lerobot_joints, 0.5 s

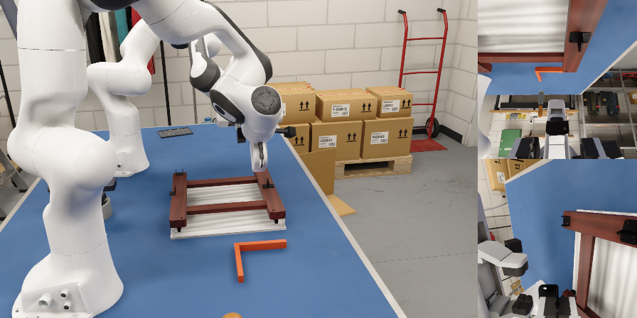R joints 48 8 -16 136 88 42 -39, 480 -13 202, 1 77 -63, -1 -63 -77, 1. L joints -57 56 80 145 -26 10 -55, 481 37 216, 0 -78 -63, 100 0 0, 41. Camera 319 -1137 618, 9 92 -38, 99 -11 -3
{"right_j1.pos": 47.7, "right_j2.pos": 7.7, "right_j3.pos": -15.6, "right_j4.pos": 136.1, "right_j5.pos": 87.6, "right_j6.pos": 42.4, "right_j7.pos": -39.4, "right_grip.pos": 1, "left_j1.pos": -57.4, "left_j2.pos": 55.7, "left_j3.pos": 79.8, "left_j4.pos": 144.9, "left_j5.pos": -26.4, "left_j6.pos": 10.1, "left_j7.pos": -55.4, "left_grip.pos": 51}

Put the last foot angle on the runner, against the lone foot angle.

{"right_j1.pos": 47.7, "right_j2.pos": 4.9, "right_j3.pos": -15.6, "right_j4.pos": 138.5, "right_j5.pos": 85.4, "right_j6.pos": 41.0, "right_j7.pos": -44.8, "right_grip.pos": 0, "left_j1.pos": -69.9, "left_j2.pos": 50.8, "left_j3.pos": 86.3, "left_j4.pos": 146.6, "left_j5.pos": -27.0, "left_j6.pos": 21.4, "left_j7.pos": -55.5, "left_grip.pos": 51}
